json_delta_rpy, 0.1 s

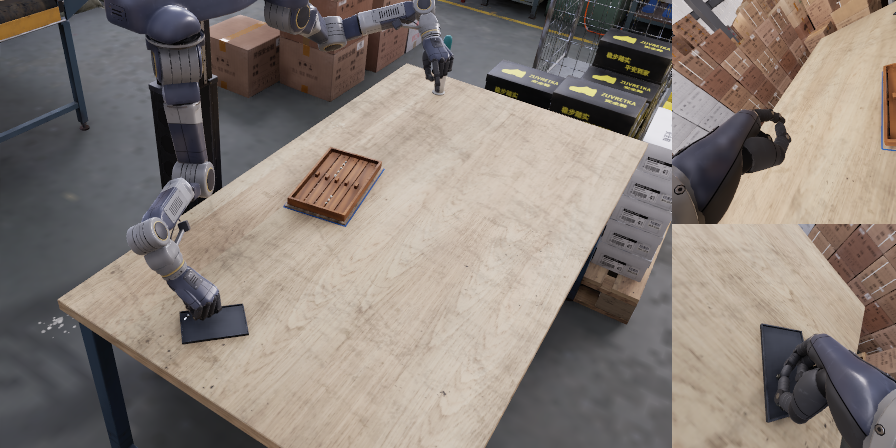R 344 -456 13, -5 -1 -100, 96 26 -5, 0, tips 17 39 106, 19 52 108, 7 44 64, -10 42 57, -21 42 52. L 416 506 252, 19 -15 -97, -75 62 -24, 0, tips 33 -78 94, 29 -110 121, 6 -41 64, -10 -38 58, -22 -38 55. Base. Camera 1098 -1188 1115, -39 68 -62, 84 54 7

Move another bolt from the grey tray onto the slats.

{"right": {"position": {"x": 0.0, "y": 0.7, "z": 1.0}, "grip": 0.01, "middle": {"middle_x": 0.0, "middle_y": 1.4, "middle_z": -0.6}, "ring": {"ring_x": -1.0, "ring_y": 0.5, "ring_z": -1.0}}}
